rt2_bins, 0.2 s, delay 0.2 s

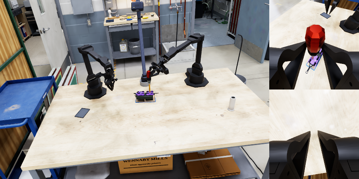R 299 -290 165, 0 0 -100, 97 -25 0, 16. L 278 16 236, 30 -77 -57, -93 -36 -1, 30. Camera 1719 -132 1003, -85 1 -52, 7 99 -9

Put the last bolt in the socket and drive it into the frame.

0 128 128 128 128 128 128 193 128 128 128 128 128 129 178
